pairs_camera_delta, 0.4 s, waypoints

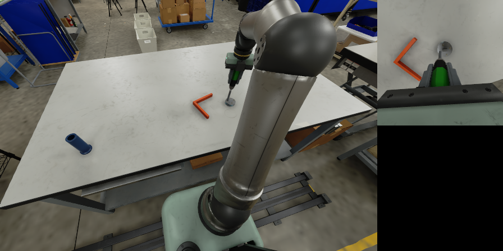R 213 -213 662, 0 59 80, 99 9 -6, 27. Base. Camera 550, 0 -60 -80

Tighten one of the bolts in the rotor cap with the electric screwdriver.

position x=+0 y=+1 z=+2 rotation rx=-0.2 ry=-0.4 rz=+0.2 grip=-27 | base forward=+0 left=+0 turn_left=+0.0
